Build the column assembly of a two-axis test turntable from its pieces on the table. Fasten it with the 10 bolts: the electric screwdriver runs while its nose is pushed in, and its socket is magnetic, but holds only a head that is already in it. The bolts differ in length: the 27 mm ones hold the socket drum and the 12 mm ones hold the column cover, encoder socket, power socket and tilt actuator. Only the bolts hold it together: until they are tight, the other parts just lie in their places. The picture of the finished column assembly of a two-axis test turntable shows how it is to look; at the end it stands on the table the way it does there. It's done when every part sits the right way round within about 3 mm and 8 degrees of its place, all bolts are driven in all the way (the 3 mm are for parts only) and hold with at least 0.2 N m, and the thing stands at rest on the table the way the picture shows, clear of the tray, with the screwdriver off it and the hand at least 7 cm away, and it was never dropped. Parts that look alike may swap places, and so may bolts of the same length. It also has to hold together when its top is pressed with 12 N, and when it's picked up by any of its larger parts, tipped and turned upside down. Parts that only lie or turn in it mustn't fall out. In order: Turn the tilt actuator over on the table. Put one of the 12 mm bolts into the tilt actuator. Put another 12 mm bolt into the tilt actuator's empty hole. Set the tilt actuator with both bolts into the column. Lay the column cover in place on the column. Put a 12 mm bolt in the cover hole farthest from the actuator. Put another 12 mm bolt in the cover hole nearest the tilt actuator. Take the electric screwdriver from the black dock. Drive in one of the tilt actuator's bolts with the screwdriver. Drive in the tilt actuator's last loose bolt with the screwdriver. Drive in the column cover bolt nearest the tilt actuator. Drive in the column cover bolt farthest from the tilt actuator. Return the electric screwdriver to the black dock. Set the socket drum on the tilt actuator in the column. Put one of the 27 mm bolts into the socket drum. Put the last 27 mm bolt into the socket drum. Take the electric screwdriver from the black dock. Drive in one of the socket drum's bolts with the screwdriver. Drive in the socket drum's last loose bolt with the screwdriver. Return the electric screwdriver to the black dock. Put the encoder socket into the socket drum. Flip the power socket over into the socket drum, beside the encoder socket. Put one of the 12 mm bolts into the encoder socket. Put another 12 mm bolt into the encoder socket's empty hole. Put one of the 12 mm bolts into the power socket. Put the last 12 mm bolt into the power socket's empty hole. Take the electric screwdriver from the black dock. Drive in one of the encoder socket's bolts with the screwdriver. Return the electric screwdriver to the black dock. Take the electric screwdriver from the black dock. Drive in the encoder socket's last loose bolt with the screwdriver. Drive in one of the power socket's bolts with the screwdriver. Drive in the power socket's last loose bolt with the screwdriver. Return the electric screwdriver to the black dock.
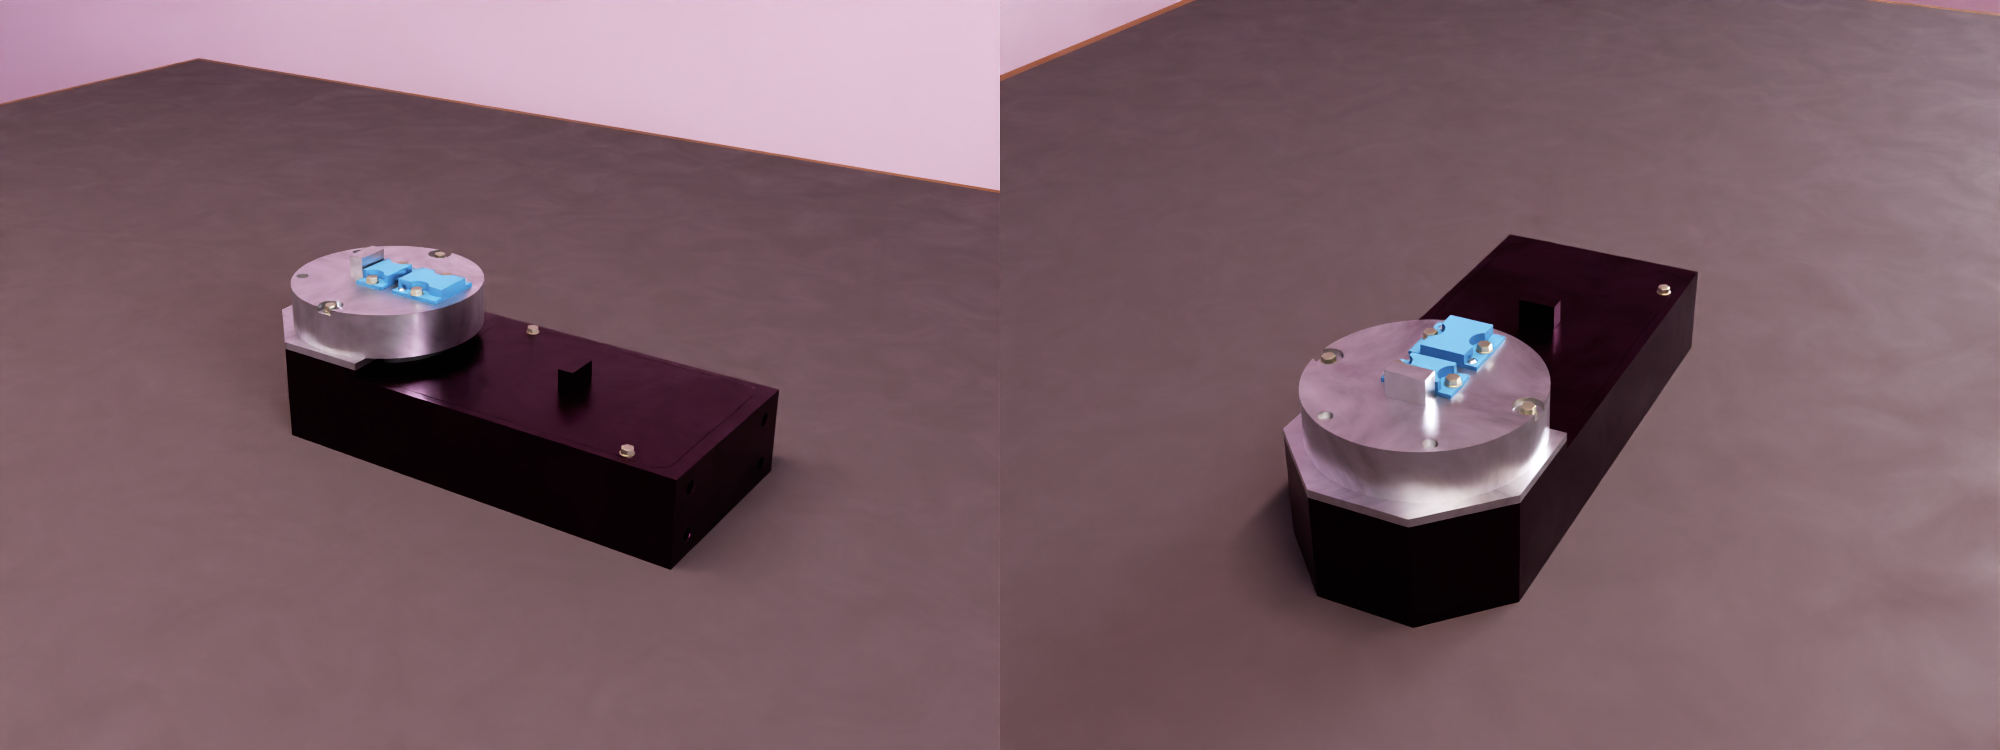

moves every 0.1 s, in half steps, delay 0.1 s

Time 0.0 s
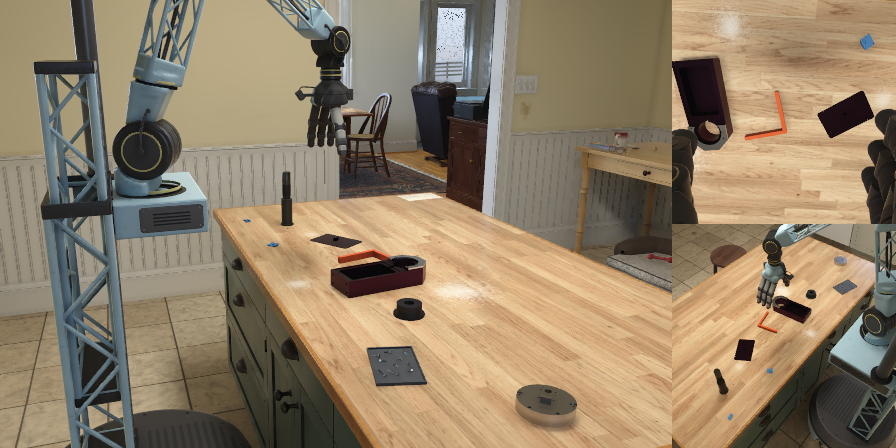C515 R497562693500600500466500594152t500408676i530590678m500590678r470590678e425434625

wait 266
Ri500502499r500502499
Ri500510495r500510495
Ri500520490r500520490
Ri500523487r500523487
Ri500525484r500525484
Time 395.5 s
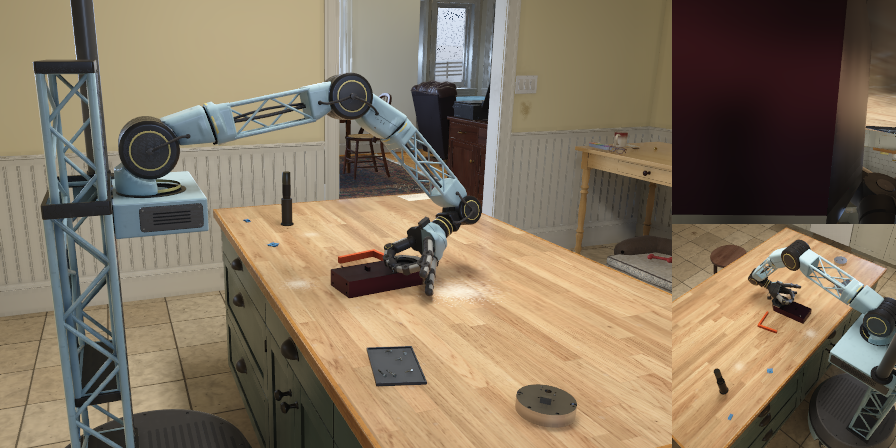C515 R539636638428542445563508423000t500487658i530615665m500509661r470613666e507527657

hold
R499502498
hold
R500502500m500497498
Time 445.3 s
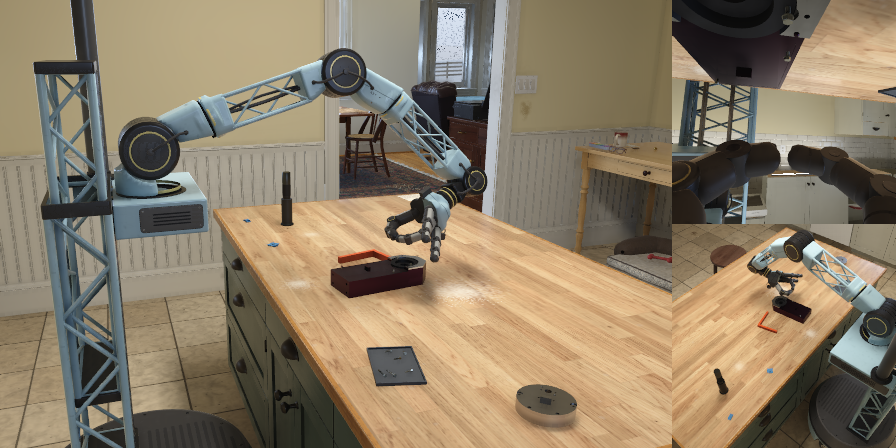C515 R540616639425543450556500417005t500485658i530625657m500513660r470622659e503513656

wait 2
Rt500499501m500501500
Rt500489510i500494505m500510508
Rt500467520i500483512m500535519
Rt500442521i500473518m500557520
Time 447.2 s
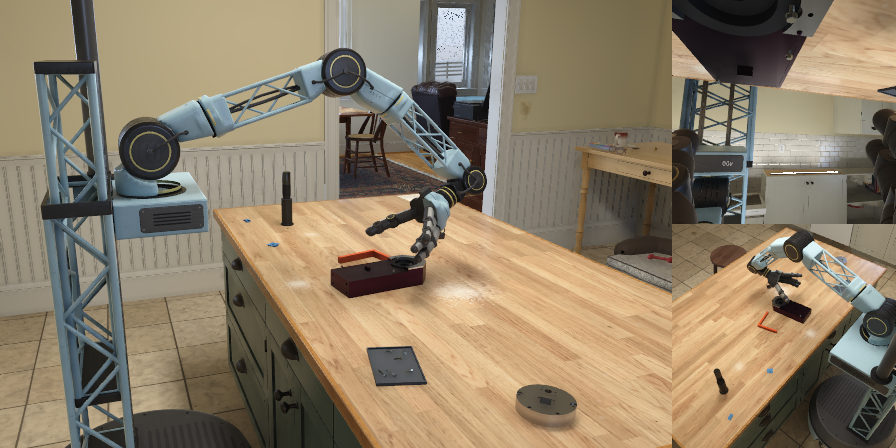C515 R539615640426543449557500418152t500411677i530587679m500587679r470623658e503512656

R471476556506478491500t500509499i500490499m500490499
R462480573510472489500t500508499i500490499m500490499
R457484583513468487500t500507500i500490500m500490500e442426543
R455486587513466487500t500506500i500489500m500489500
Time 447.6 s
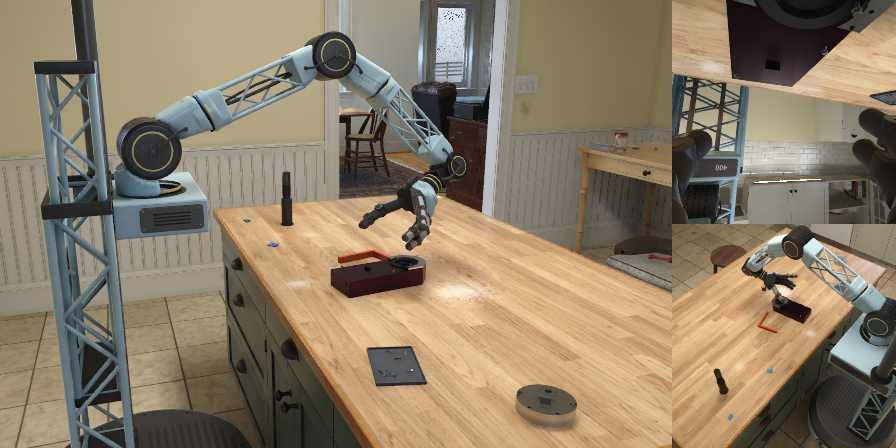C515 R534611650436550441568501427128t500422676i530573678m500574678r470624657e495501664

R452486590515466486500t500507500i500488500m500489500
R449486593516464488500t500507499i500488500m500488500
R449484593517464489500t500508499i500488500m500488500
R449486593517466489500t500508499i500489500m500488500e438444524
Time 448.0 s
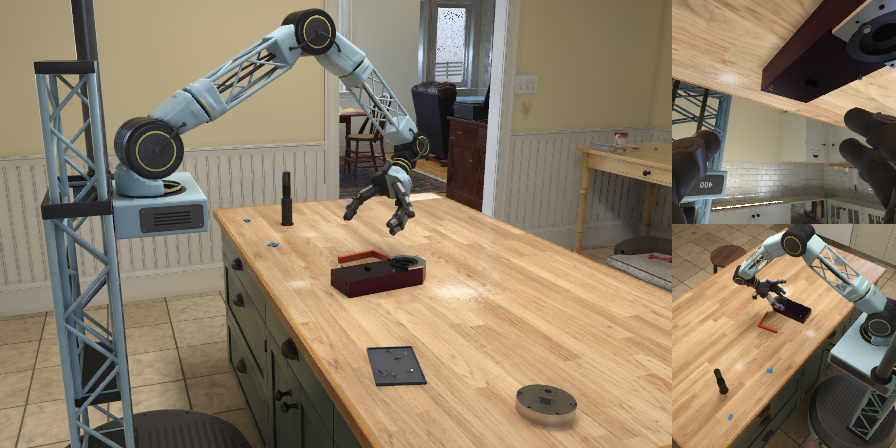C515 R524609669458561433585500447108t500430676i530560678m500561678r470625657e481486673

R449488593518466491500t500509500i500488500m500488500
R450488590519466493500t500510500i500488500m500488500
R451488589520464495500t500511500i500488500m500488500
R452486590518464496500t500511500i500489500m500489500
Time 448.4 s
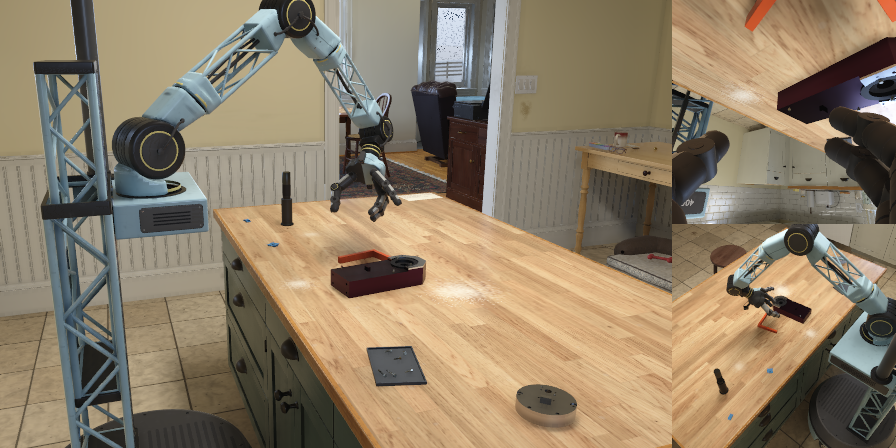C515 R514607688479572433595500470084t500439676i530546678m500547678r470625657e468476678

R451486589518466496500t500510500i500495500m500495500
R453488588520466497500t500510500i500496500m500496500e456466501
R454486585521466499500t500511500
R451486584522466501500t500512500m500498500
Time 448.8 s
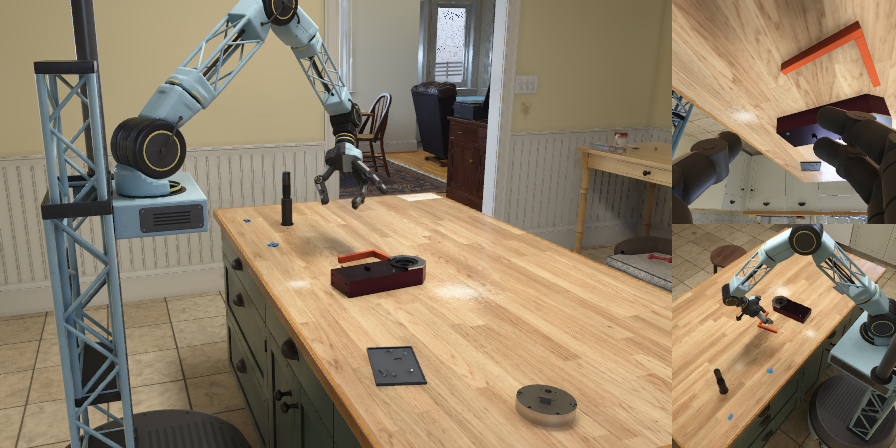C515 R505604707498581441600499496064t500450676i530538678m500538678r470625657e457468680

R449484585520466502500t500504500i500496500m500495500r500499501
R449488585520464502500t500510498i500490498m500490498r500494505
R452490586521464504500t500517496i500485497m500485497r500493506
R454490585519466505500t500515497i500489498m500489498r500492506
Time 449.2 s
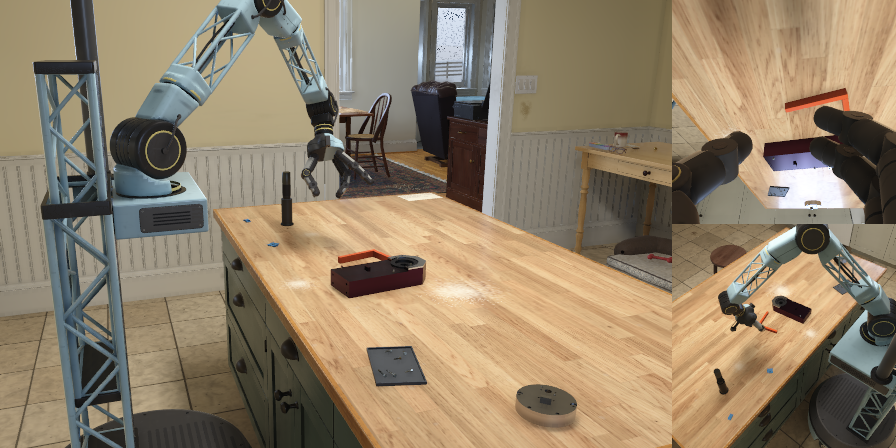C515 R494602726511588454598499522050t500459675i530533677m500533678r470623658e449462681

R455488587519466507500t500498502i500507502m500508502r500504496
R456488588519466507500t500492503e493494497
R458486587519466507500i500511502m500511502r500507495
R460486584518466510500
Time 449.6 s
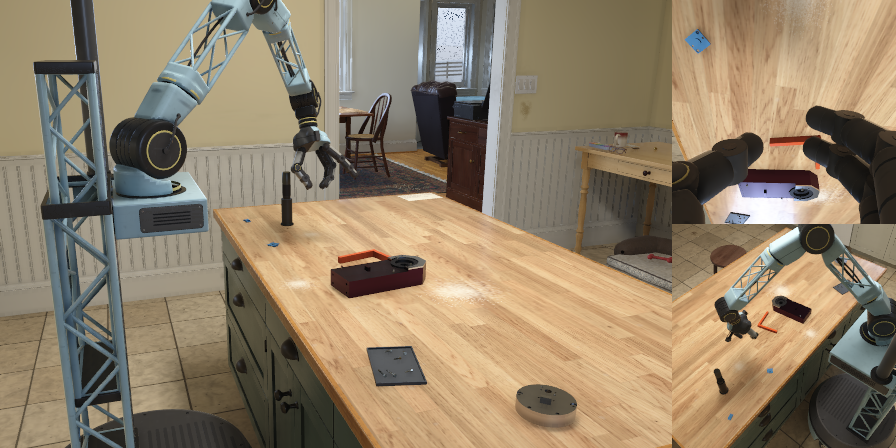C515 R485599745517594470589499546041t500467675i530531678m500531678r470621659e445460681

R458488585519464512500r500501500
R456490586517464513500
R456488588515466512500
R457488590516466514500
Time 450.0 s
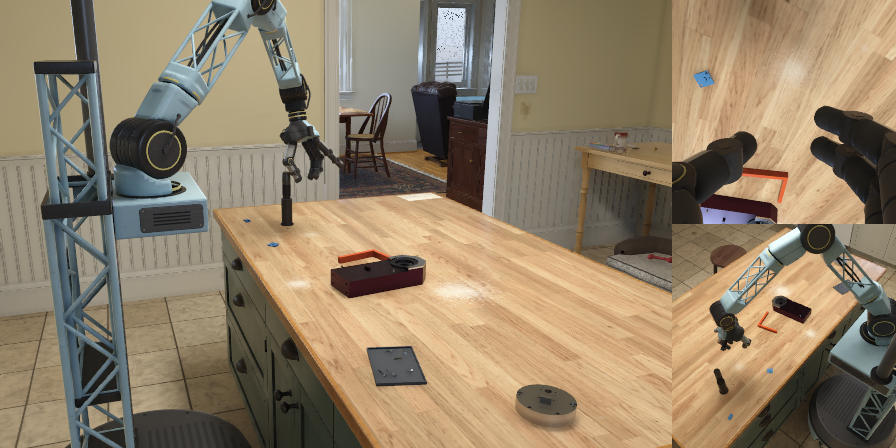C515 R475597763515598485574498567049t500463676i530535678m500535678r470625657e445461682

R459488589516466514500e528524511
R458490587514466515500
R460492584512468516500
R464494571509472515500
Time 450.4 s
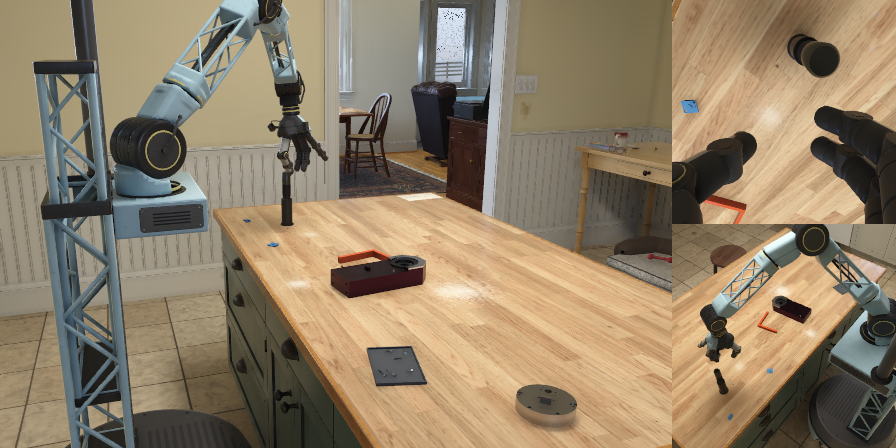C515 R466594782508600498555497583049t500463676i530535678m500535678r470625657e449466685

R474494553507478512500
R483496537507486507500
R489498521505492504500
hold
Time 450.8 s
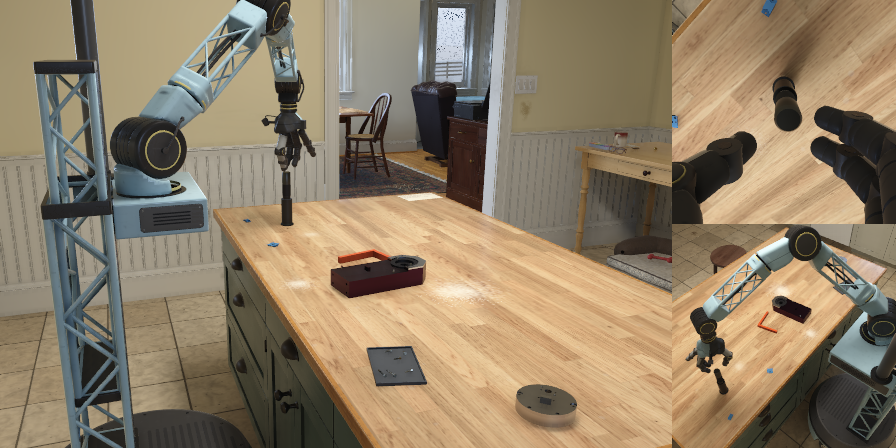C515 R460593795500600503541497591049t500463676i530535678m500535678r470625657e453472689

hold
R500500500501500502500
hold
hold
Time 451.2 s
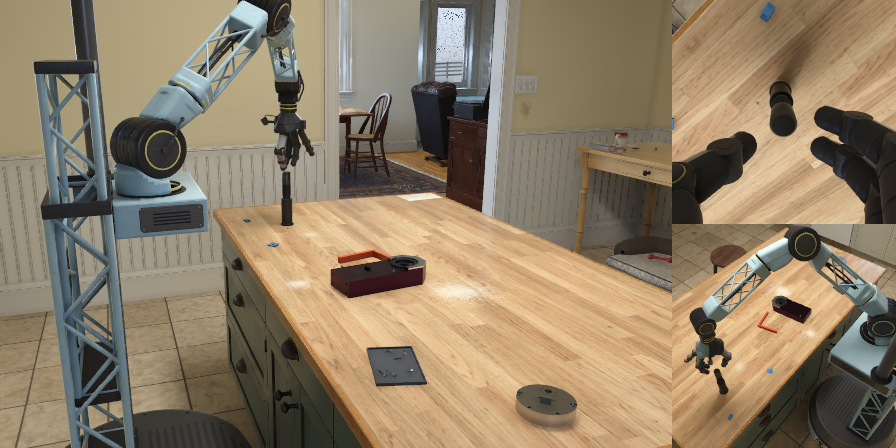C515 R459593796498600504539496592049t500463676i530535678m500535678r470625657e454472689

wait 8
R500502500
R502510499
R501522497
R501536497
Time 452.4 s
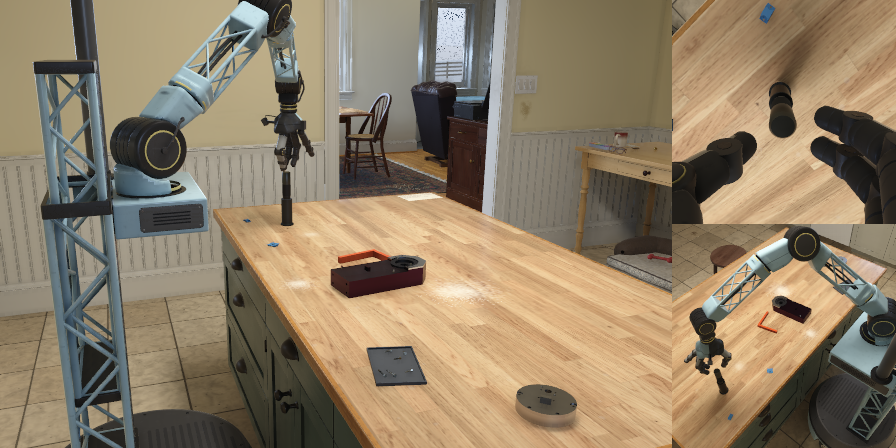C515 R459594796498600505539496592049t500463676i530535678m500535678r470625657e454473689

R500550500
R500562500
R500566500
R500560500
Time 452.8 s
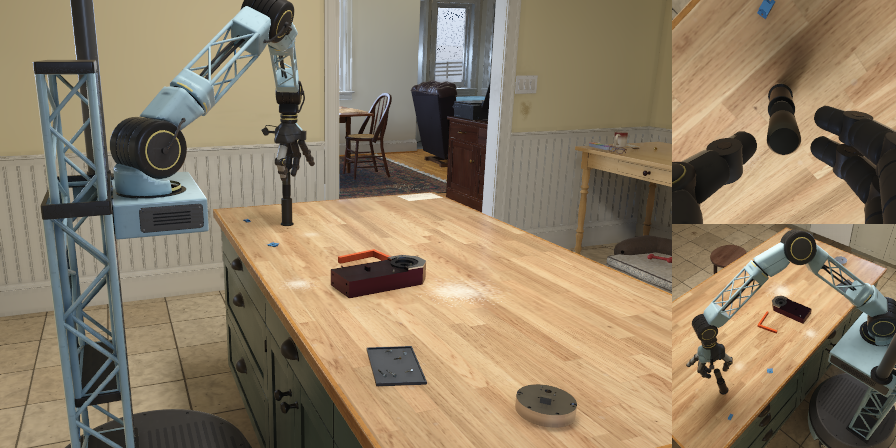C515 R459604796498600504539497592049t500463676i530535678m500535678r470625657e455477693

R502546499e511524514
R502534499
R502520499
R500508500
